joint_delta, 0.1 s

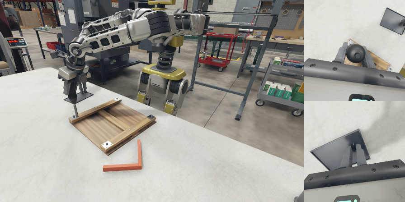R joints 48 71 -83 103 68 -62 132, 346 -362 21, -1 0 -100, -100 8 1, 12. L joints 91 -5 -113 52 117 -49 -26, 544 -121 177, 11 -42 -90, -97 -26 0, 36. Torso joints 454. Base. Camera 857 522 481, -73 -49 -48, -58 82 4

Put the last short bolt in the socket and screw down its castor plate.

R503513505501512497485503 L495499499498499504497490 B500500500
